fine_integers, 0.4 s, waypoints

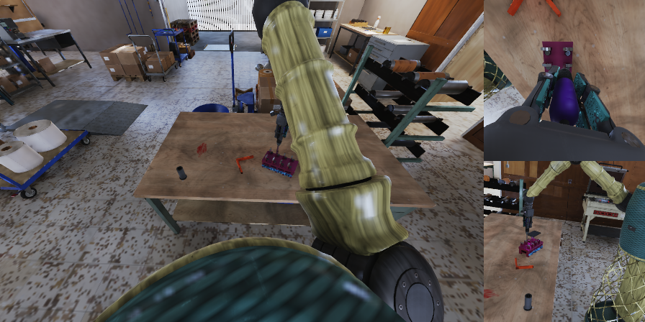R 709 -599 1016, 0 0 -100, 32 -95 0, 29. Base. Head -27 47. Camera 120 -36 1618, 61 -31 -73, -45 -89 0
70897,-59891,101582,-30949,-5148,-84,2926,0,0,0,-4715,8190

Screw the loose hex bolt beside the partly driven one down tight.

70868,-59795,100907,-30918,-5147,-155,1457,3,1,2,-4708,8187
